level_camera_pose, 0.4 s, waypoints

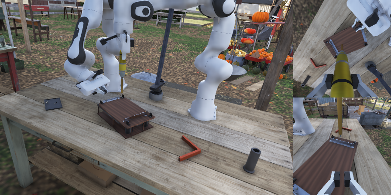R -201 474 1024, 82 38 -42, -45 0 -89, 8. L -98 250 979, 1 100 0, -25 1 97, 34. Camera 648, 3 43 90, 100 -8 0
R450618506582538458455500411008 L476562495501600500475501597034

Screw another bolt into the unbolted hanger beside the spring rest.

R424622515556577471456498410013 L472562498501600500475501597000
